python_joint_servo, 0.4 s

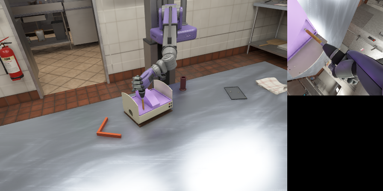R joints 28 82 262 -73 -56 -8, 690 -555 231, -52 -83 -21, 85 -47 -26, 0, tips 36 66 101, 19 31 76, 6 29 74, -8 26 68, -19 29 65. Torso joints 682. Base. Camera 1529 -764 711, -80 27 -53, 35 93 -6
arm.servo_j([0.484, 1.431, 0.262, -1.267, -0.981, -0.133])
arm.gripper.move(0.000)
arm.move_thumb(0.036, 0.066, 0.101)
arm.move_index(0.019, 0.031, 0.076)
arm.move_middle(0.006, 0.029, 0.074)
arm.move_ring(-0.008, 0.026, 0.068)
arm.move_little(-0.019, 0.029, 0.065)
torso.move(0.682)
base.move(0.000, 0.000, 0.000)

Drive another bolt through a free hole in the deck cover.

arm.servo_j([0.484, 1.453, 0.261, -1.251, -0.987, -0.154])
arm.move_thumb(0.034, 0.073, 0.096)
arm.move_index(0.019, 0.030, 0.054)
arm.move_middle(0.006, 0.029, 0.071)
arm.move_ring(-0.009, 0.028, 0.053)
arm.move_little(-0.015, 0.030, 0.063)
